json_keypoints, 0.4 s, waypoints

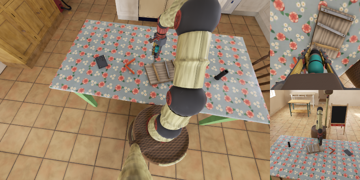R 583 -199 932, -2 2 -100, -98 -22 2, 34. Base. Camera 34 170 1623, 38 -13 -92, -31 -95 0
{"arm": {"points": [585.8, -200.9, 1051.9, 609.5, -192.6, 931.6, 557.2, -204.4, 932.4]}, "base": [0.0, 0.0, 0.000]}

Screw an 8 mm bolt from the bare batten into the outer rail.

{"arm": {"points": [586.3, -201.6, 1048.4, 593.6, -196.9, 928.3, 574.1, -201.3, 928.6]}, "base": [-0.1, -0.1, 0.000]}
